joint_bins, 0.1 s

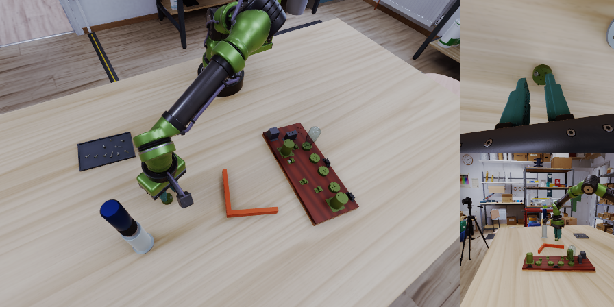R joints 12 57 -53 84 22 76 67, 339 -352 33, -9 -2 -100, 33 -94 -1, 24. Camera 622 -380 588, -45 34 -83, 52 85 7

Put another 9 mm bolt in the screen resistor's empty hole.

128 128 128 128 128 128 128 27
